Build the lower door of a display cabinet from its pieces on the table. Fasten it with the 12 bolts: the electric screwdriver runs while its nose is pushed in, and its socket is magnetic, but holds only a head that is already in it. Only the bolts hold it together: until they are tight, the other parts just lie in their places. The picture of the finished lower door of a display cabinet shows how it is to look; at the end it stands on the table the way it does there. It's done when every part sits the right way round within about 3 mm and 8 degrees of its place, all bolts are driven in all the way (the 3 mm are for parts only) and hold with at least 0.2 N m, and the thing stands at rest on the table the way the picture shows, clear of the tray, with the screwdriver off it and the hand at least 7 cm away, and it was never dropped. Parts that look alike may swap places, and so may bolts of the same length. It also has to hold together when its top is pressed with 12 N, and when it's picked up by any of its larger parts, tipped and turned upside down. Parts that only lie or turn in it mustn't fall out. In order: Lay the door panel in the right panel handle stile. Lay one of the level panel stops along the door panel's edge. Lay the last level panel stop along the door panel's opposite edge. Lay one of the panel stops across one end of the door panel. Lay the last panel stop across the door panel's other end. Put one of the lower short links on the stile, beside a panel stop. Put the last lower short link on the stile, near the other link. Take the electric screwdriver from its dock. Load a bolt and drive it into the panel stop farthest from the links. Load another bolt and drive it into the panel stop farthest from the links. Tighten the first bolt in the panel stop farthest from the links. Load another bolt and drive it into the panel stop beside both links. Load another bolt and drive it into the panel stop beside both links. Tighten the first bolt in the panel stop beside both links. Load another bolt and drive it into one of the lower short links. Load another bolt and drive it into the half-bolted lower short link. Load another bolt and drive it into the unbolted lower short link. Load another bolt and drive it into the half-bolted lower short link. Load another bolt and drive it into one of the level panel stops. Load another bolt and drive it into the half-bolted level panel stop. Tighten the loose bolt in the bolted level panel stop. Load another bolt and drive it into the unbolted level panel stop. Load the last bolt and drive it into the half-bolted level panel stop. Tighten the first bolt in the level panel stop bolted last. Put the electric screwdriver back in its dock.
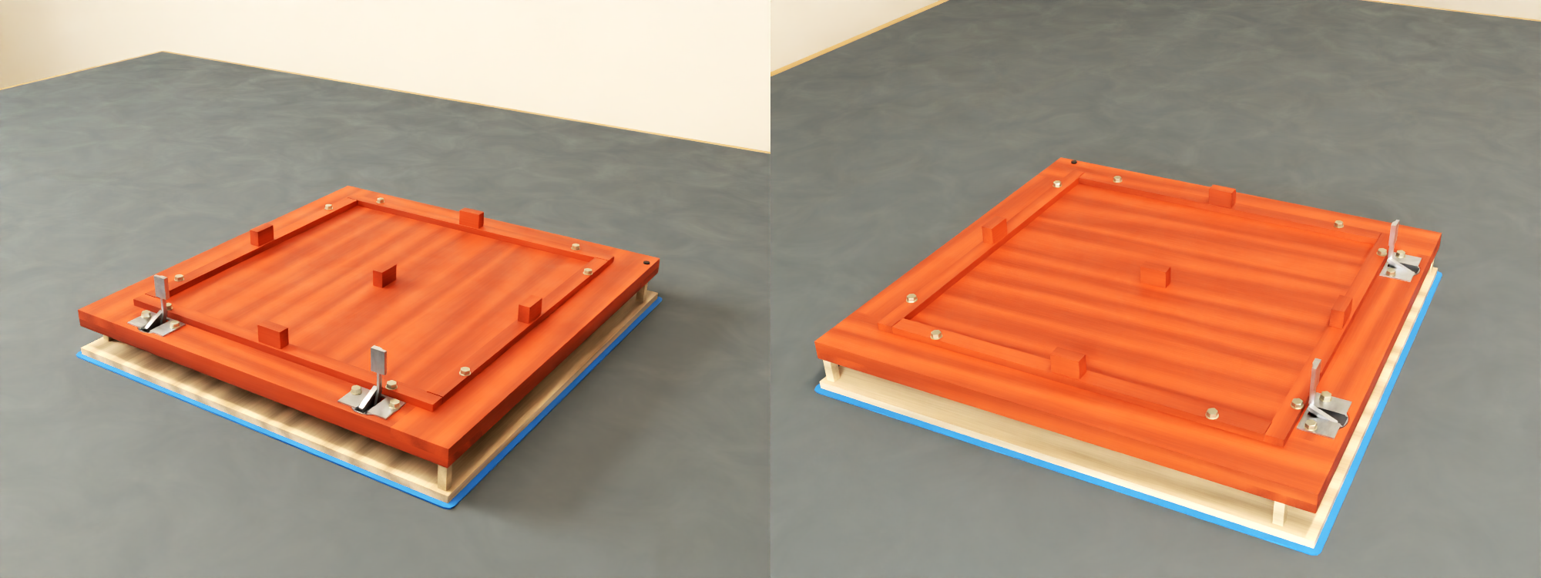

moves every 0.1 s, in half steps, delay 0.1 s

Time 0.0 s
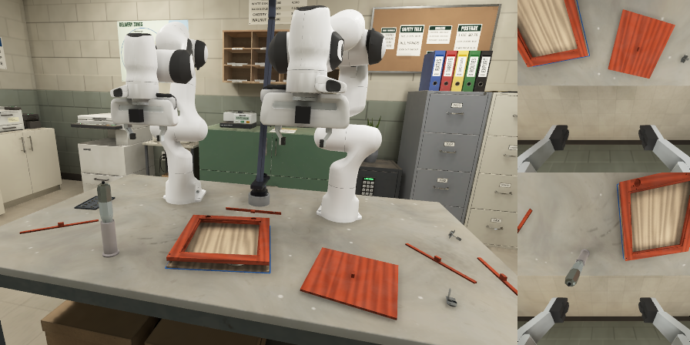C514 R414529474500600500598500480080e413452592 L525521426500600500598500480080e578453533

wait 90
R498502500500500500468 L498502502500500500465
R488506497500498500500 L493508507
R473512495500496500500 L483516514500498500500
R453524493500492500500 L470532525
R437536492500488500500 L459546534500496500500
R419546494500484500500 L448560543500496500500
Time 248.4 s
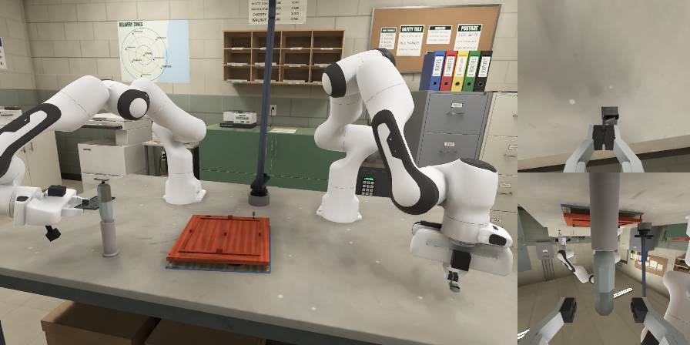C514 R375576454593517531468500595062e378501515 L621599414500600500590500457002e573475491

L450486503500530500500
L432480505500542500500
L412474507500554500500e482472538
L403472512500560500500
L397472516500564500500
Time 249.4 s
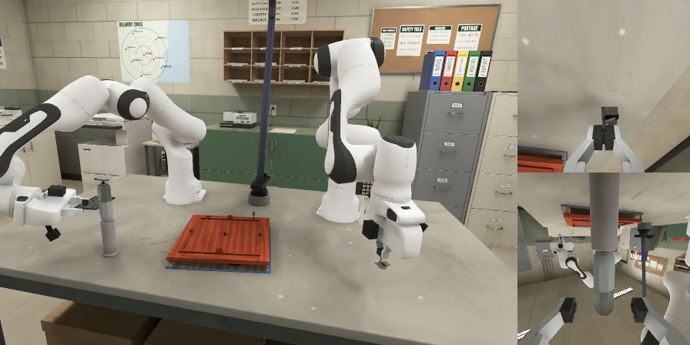C514 R375576454593517531468500595062e378501515 L576588421500600500514500401002e570463509

L399484538500564502500
L399484540500564500500
L402484544500564500500
L402486546500564500500
L404488548502562502500
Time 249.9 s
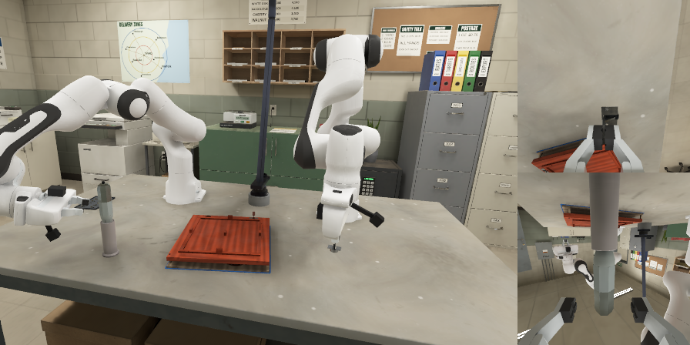C514 R375576454593517531468500595062e378501515 L550584432500600499455499411002e570458518

L404490550502562502500
L407492552500564502500
L405492554500564500500
L407494556500564500500
L407494557500564500500
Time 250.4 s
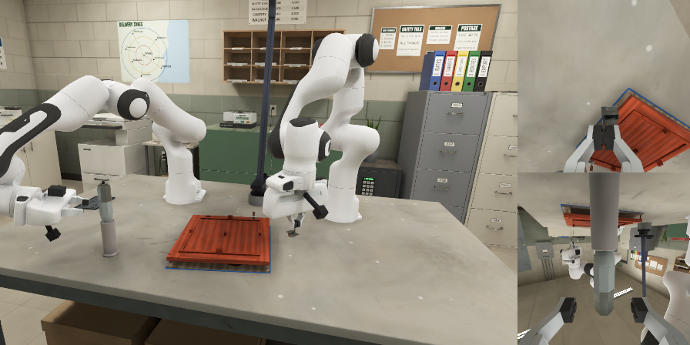C514 R375576454593517531468500595062e378501515 L524581446500600500412500452002e569456524

L409498559500564502500
L409498559500564502500
L414500561500564500500
L414502565500564500500e471504513
L416506567500564500500
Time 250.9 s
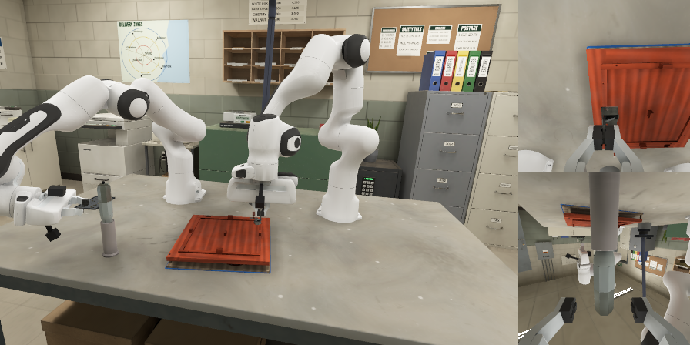C514 R375576454593517531468500595062e378501515 L500581461500600500401500511002e564457527

L414506567500564502500
L416508569500562502500
L419510572500562500500
L421512576500564500500
L425516578500564500500
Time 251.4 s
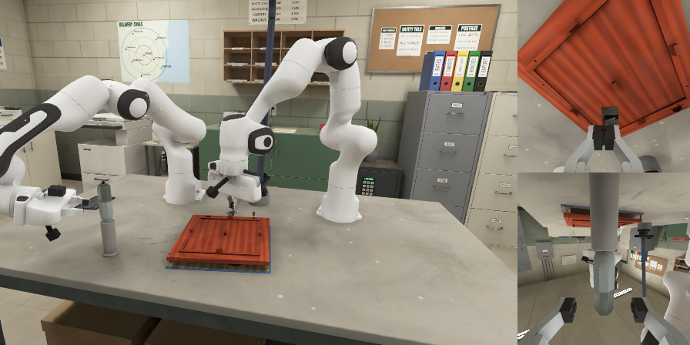C514 R375576454593517531468500595062e378501515 L478583480500600500424500565002e556459529

L429520577500564502500
L430522581500564502500
L436524583500564502500
L442526584500560500500e461520510
L453532573500552500500
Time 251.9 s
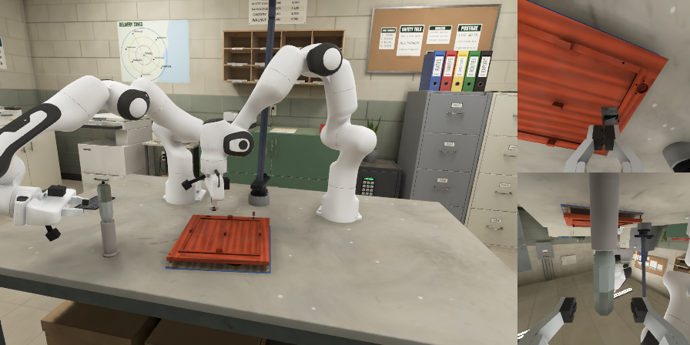C514 R375576454593517531468500595062e378501515 L459589501500600500475500597002e546463530

L464534562500542502500
L478534536500528502500
L488530521500516502500
L495522509
L498514502
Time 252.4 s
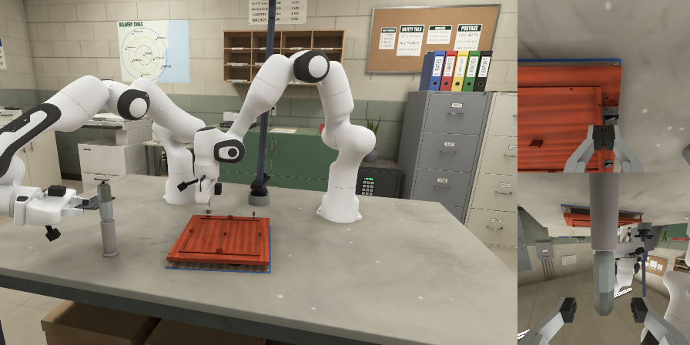C514 R375576454593517531468500595062e378501515 L452597513500600500504500600002e538469530

hold
hold
hold
L500500500
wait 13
L500502500501502508500
L500508500502502518500
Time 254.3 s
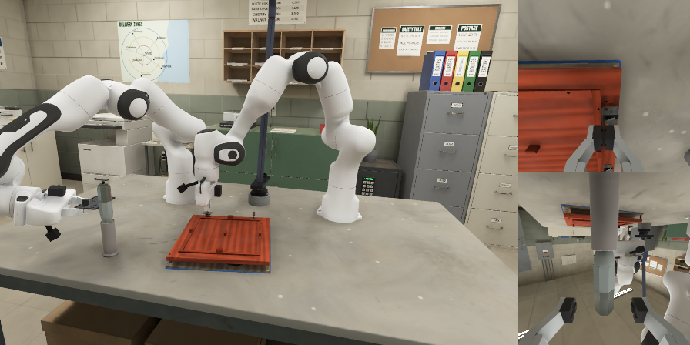C514 R375576454593517531468500595062e378501515 L452599513499600500503500600002e537470530

L504510498500500524500
L506508497500500524500
L504504500500500520500e506500481
L502506500
L502506500
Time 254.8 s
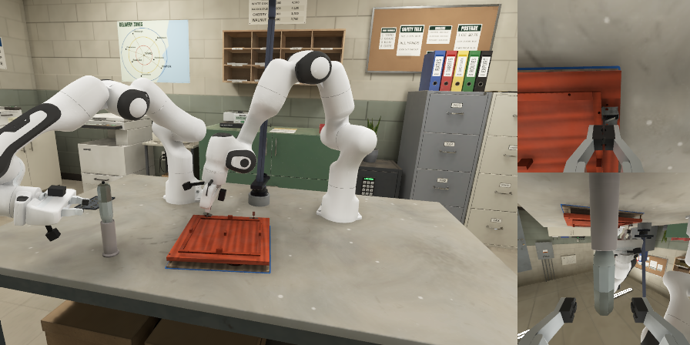C514 R375576454593517531468500595062e378501515 L453600513480598500504501600002e539469527

L504504500e503502488
L504502498502500496500
L500502500501500486500
L496502500500500478500
L494502499498500476500
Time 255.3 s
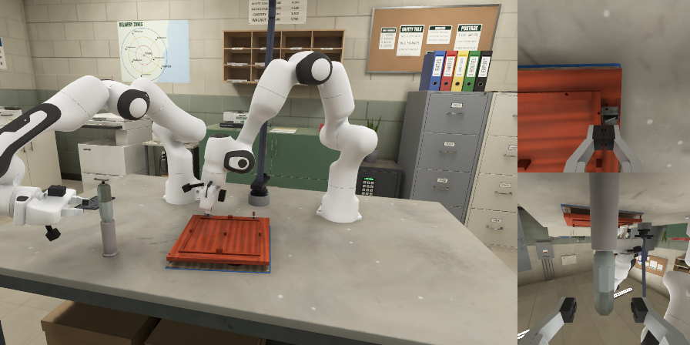C514 R375576454593517531468500595062e378501515 L453601513487599501504500600002e539470525

L496504498498500480500
L498504500499500488500
L498504500
L500506500500500498500
hold
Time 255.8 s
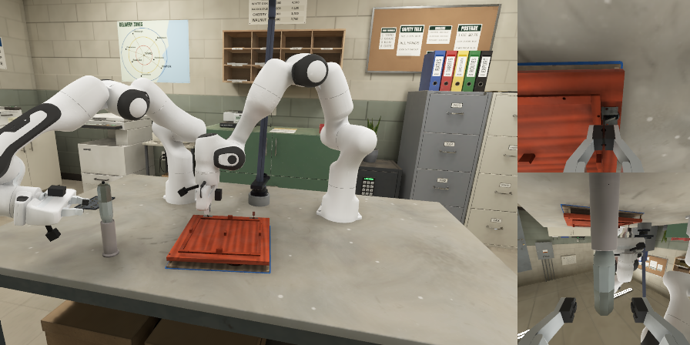C514 R375576454593517531468500595062e378501515 L452602513499600500504500600002e536472526

L500502500
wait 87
R500500500500500500492 L500502500500500500514
R504500502 L500502500500500500510
R510502503
R521504506500498500500 L500498500
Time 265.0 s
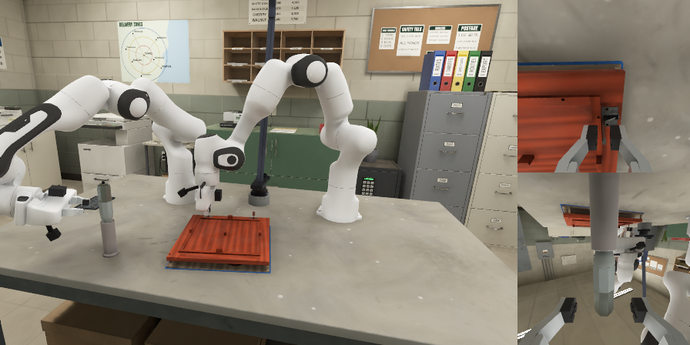C514 R375576455593517531468500595054e378501515 L452603513500600500504500600012e536472526

R529508507500496500500 L500490500
R537508510e526486495 L502478498500498500500
R537508512500498500500 L506468497500496500500
R535506513 L517458492500488500500
R531506511 L535450484500476500500
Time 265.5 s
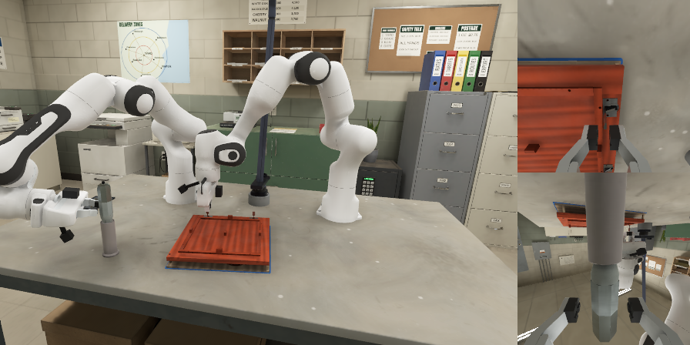C514 R384578457593517533466500594054e383497515 L454598513499600500502500600012e538470527

R527504509 L556446474500462500500
R521504508 L573448467502452500500
R513502505 L585452461502444500500
R508500503500500500460 L590454459502442498500
R504500502500500500460 L593456461502442498500
